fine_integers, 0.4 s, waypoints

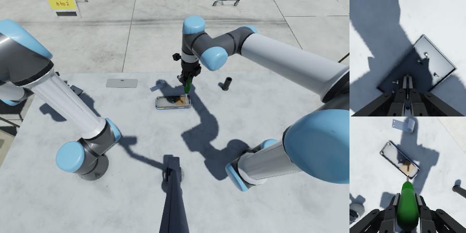R 416 -76 242, 0 0 -100, 69 -73 0, 31. L 500 690 28, 0 0 -100, 21 -98 0, 2. Camera -96 -1 845, 46 -1 -89, -2 -100 0
41580,-7599,24178,29156,11639,-93,3130,49998,68994,2822,-31238,-3324,3,184

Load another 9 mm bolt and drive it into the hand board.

41822,-5613,25014,29096,11794,-104,2143,49980,68965,4677,-31251,-3189,1,8
